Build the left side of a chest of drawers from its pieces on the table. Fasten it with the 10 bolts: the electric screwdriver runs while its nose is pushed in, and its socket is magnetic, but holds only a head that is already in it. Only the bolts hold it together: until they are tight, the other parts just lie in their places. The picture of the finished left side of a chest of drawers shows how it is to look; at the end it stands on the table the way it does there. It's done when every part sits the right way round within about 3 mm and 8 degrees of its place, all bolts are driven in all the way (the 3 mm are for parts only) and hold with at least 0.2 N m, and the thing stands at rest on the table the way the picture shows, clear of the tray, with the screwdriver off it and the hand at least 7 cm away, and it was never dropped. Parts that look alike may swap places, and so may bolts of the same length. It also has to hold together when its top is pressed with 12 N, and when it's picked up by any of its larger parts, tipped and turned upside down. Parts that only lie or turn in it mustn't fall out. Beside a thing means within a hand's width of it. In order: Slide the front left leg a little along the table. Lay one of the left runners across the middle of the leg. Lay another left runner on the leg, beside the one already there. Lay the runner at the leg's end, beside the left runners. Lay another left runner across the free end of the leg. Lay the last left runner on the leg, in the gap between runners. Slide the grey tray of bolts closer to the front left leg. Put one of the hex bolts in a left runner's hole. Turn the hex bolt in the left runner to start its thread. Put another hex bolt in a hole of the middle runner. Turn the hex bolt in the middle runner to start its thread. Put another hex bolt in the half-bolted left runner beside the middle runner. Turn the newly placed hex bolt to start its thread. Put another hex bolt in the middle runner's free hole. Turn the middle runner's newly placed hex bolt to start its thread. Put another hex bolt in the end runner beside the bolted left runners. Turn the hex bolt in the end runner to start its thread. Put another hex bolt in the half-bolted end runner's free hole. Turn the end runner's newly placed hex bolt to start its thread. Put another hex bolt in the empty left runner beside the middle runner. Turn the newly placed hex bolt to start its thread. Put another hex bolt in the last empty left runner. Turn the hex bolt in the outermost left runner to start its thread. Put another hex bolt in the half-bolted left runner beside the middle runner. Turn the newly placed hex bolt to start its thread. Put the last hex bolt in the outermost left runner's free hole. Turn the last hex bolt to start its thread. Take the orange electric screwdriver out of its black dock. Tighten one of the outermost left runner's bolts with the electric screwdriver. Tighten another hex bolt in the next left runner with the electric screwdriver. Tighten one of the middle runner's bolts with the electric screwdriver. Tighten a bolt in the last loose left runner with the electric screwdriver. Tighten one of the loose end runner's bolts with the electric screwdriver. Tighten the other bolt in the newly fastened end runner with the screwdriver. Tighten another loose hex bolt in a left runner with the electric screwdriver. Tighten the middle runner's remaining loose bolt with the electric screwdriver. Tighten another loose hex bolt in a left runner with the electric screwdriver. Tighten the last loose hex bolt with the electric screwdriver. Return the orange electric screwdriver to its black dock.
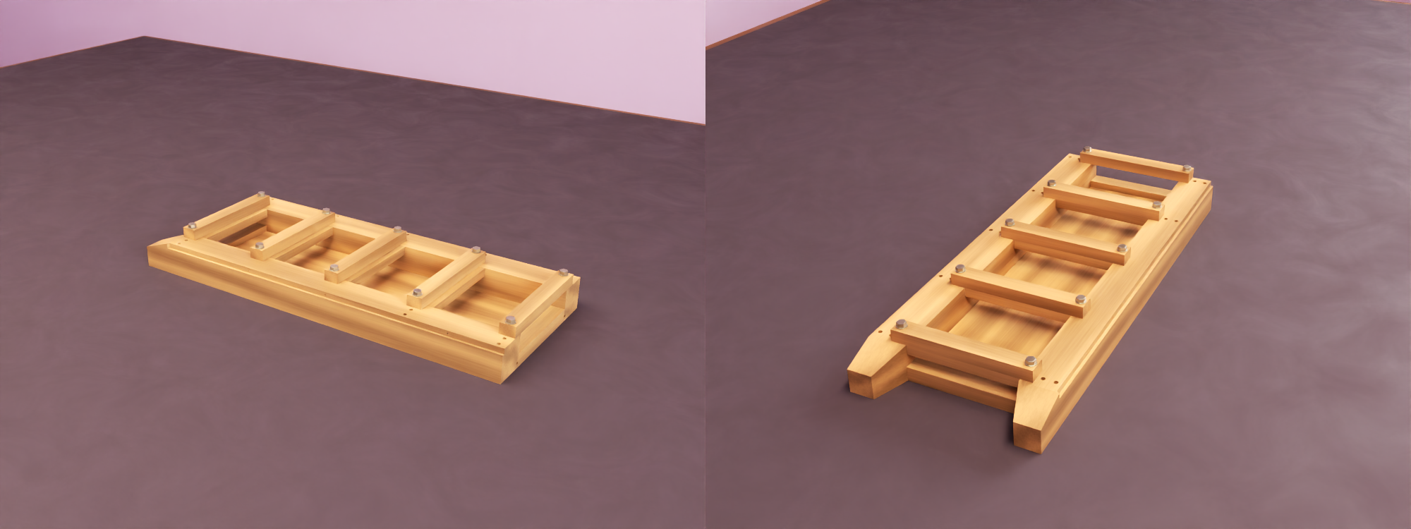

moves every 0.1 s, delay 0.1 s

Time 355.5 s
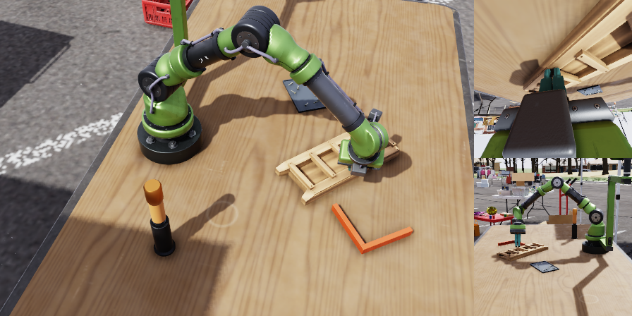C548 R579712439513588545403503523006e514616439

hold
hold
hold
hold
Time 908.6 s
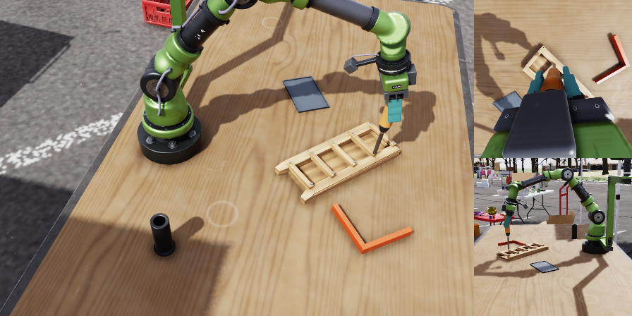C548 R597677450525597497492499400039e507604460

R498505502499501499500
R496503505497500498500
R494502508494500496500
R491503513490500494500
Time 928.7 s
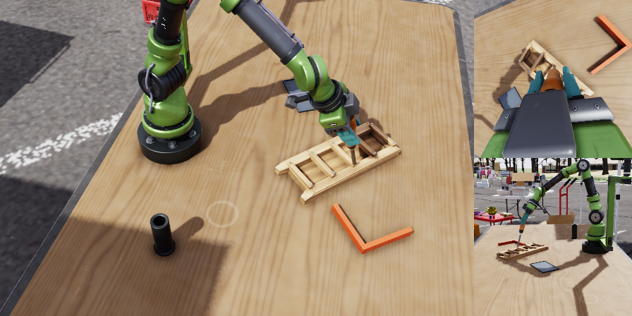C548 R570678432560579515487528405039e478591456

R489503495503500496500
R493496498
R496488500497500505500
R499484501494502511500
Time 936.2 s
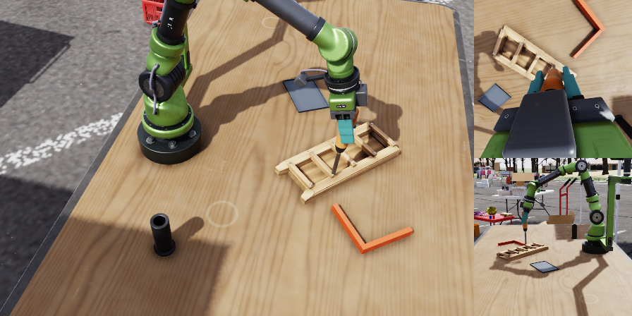C548 R568676431526596492475499403039e484592459

hold
hold
R499506500
hold
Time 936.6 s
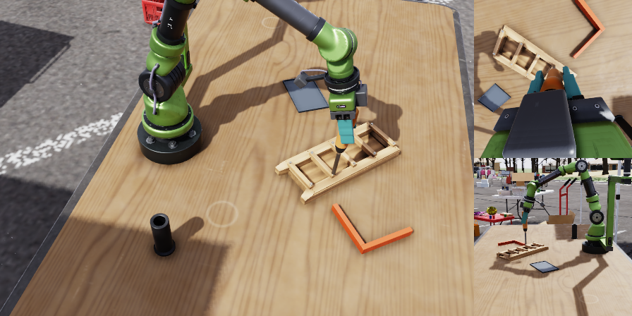C548 R568676431526596492475499403039e484592459

hold
R499506500
hold
R499506500
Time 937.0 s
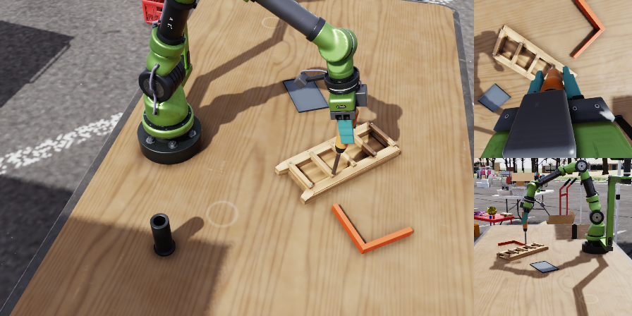C548 R568676431526596492475499403039e484592459

hold
R499506500
hold
R499507500
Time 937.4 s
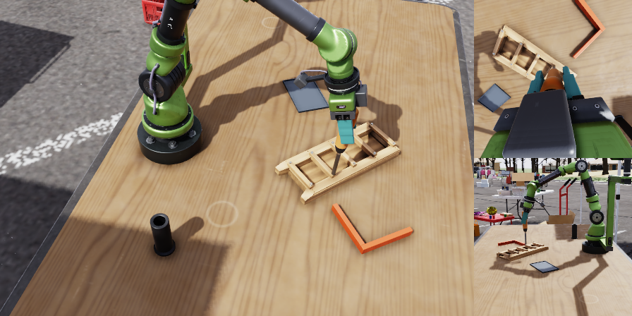C548 R568677431526596492475499403039e484592459

hold
R499506500
hold
hold
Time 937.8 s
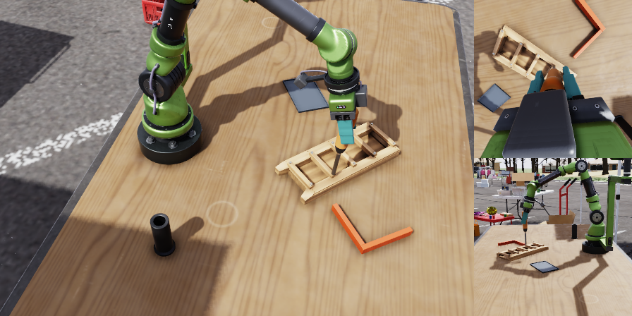C548 R568677431526596492475499403039e484592459

R499506500
hold
hold
R499506500
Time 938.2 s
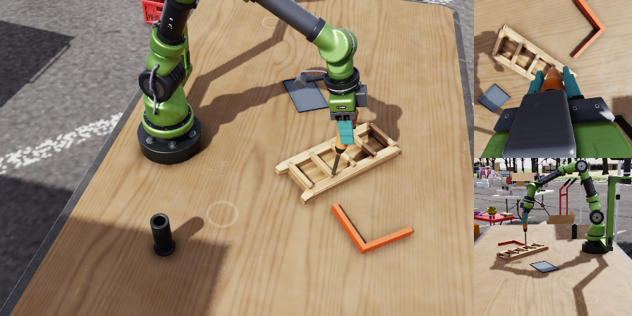C548 R568677431526596492475499403039e484592459

hold
R499507500
hold
R499506500
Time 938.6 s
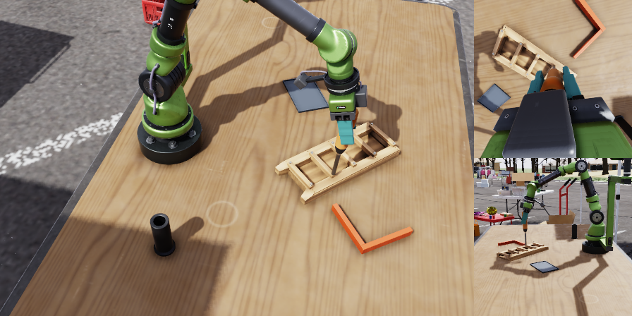C548 R568677431526596492475499403039e484592459

hold
hold
R499506500
hold
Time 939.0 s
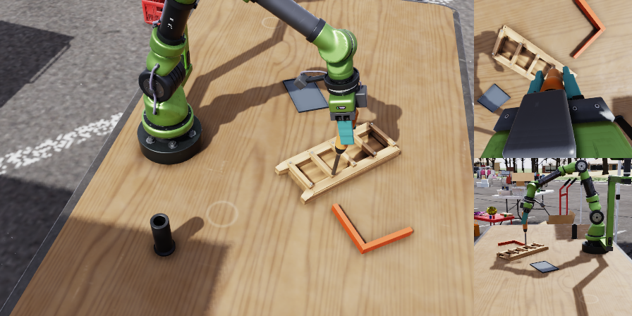C548 R568677431526596492475499403039e484592459

R499507500
hold
hold
hold
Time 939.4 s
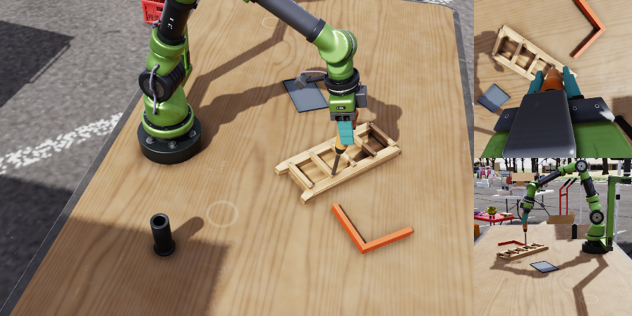C548 R568677431526596492475499403039e484592459

hold
hold
hold
hold
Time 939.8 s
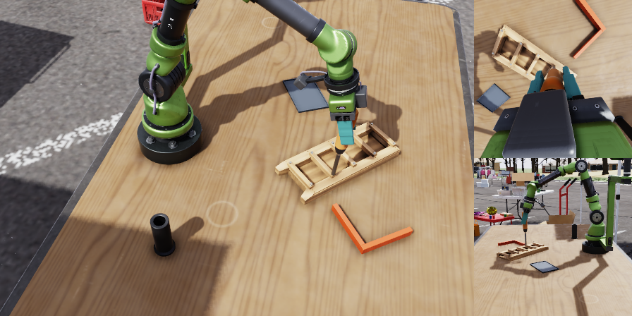C548 R568677431526596492475499403039e484592459

hold
hold
hold
hold
R499507500
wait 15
R498505499500500500500
R497504498501500498500
R494502497503500496500
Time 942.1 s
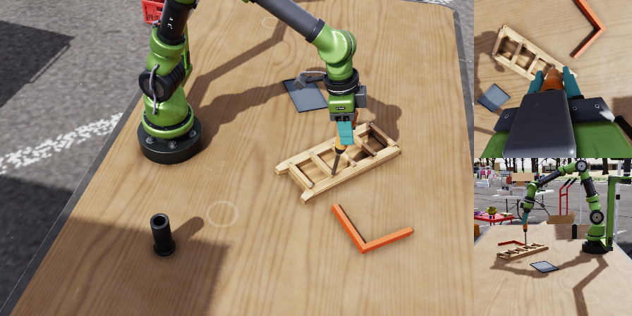C548 R567677431528596493475500403039e484592459

R490501495505500493500
R485502492507500489500
R482504490509501487500
R479506488509501487500
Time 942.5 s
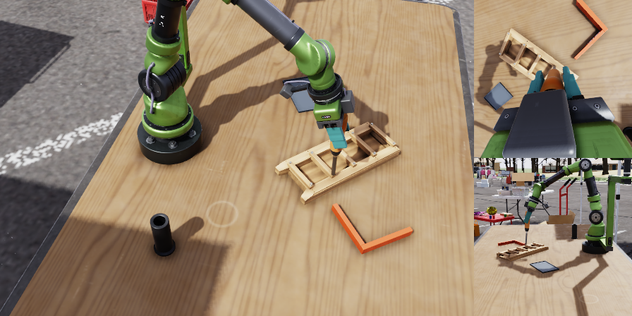C548 R562677428544590502476514404039e475590459

R479508488509500487500
R481509489509500489500
R485507490507500491500
R489503493504500494500
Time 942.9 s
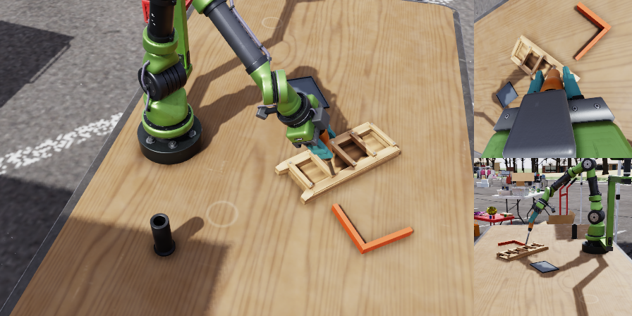C548 R554679423561578513480531407039e472589458

R493497496
R496489499498501504500
R498484500495503509500
R500484501492505516500
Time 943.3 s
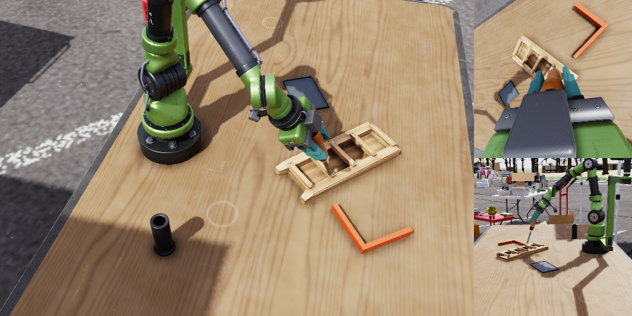C548 R552675422558581510477528407039e469589461

R501487502489506520500
R502492501488506520500
R502497499489506517500
R501500499493505512500
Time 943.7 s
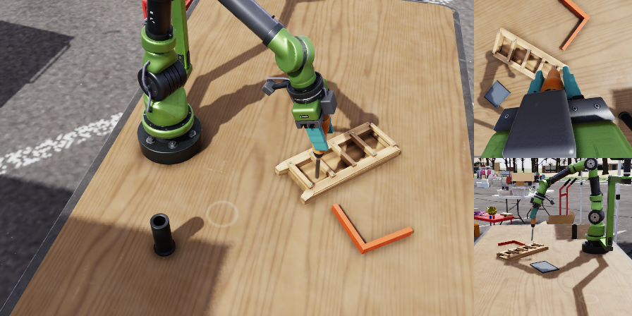C548 R553672422532594492464504407039e471589462

R500501499496503506500
hold
hold
hold
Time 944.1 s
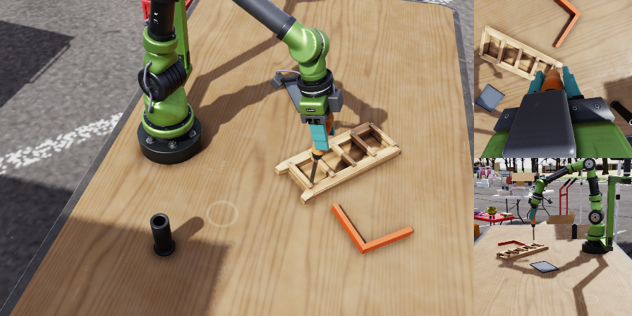C548 R553672422526596488462499408039e472589461

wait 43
R500500500
R500503501
R500505501
R501506501
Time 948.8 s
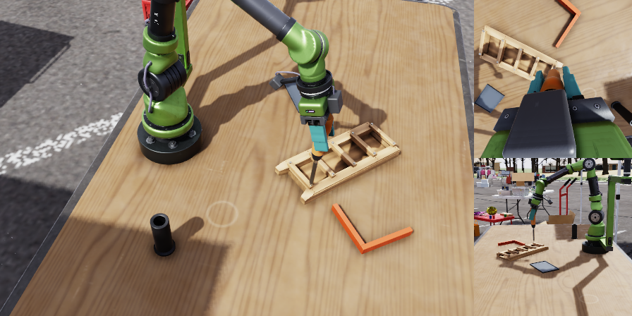C548 R553674422526596488462499408039e473589461

R501506500
R500506500
R499507500
hold
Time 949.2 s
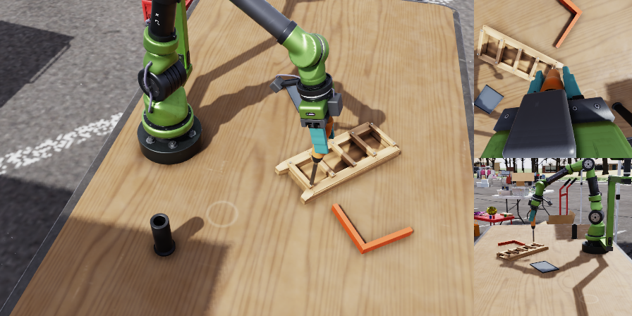C548 R553675422526596488462499408039e474589461

hold
R500505500
R499506500
hold
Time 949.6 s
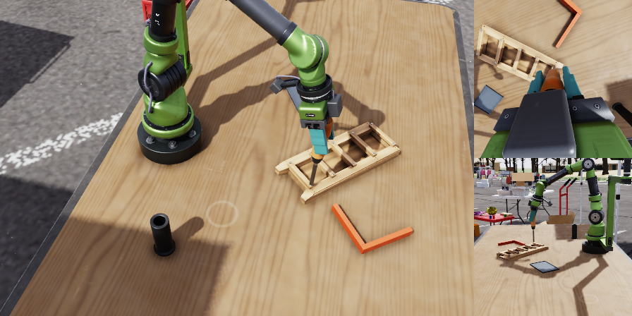C548 R553676422526596488462499408039e474590461

R499505500
R500506500500500501500
hold
hold
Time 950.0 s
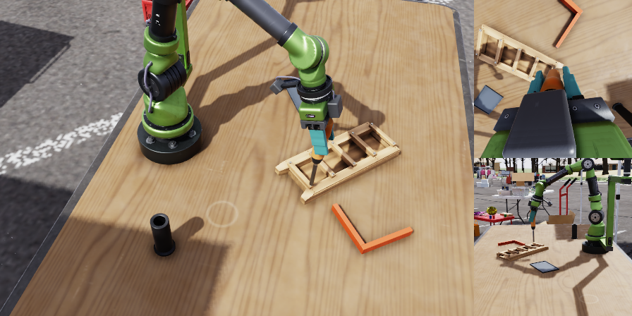C548 R553676422526596488462498408039e474590460

R499506500
hold
R499507500
hold
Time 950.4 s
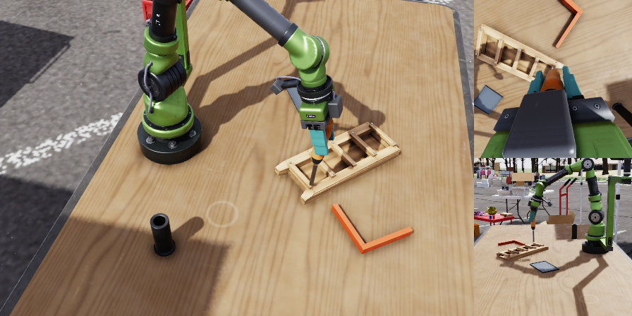C548 R553676422526596488462498408039e474590460

hold
hold
hold
hold
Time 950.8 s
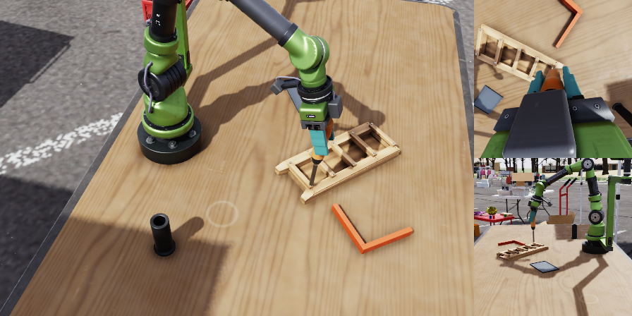C548 R553676422526596488462498408039e474590460

R499507500
hold
hold
hold
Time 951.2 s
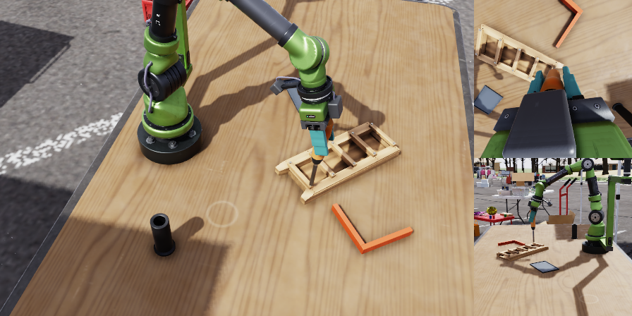C548 R553676422526596488462498408039e474590460

hold
R499507500
hold
hold
